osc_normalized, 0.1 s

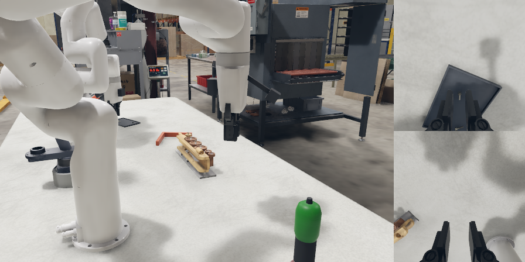R 379 -340 979, 1 0 -100, -60 -80 0, 26. L 225 666 817, 0 0 -100, 64 77 -1, 16. Camera 37 -1019 1201, 34 90 -29, 94 -35 -1

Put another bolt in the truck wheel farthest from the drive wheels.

[0.000, 0.000, 0.000, 0.000, 0.000, 0.000, 0.42, 0.001, 0.001, -0.027, 0.000, 0.000, 0.000, 0.74]
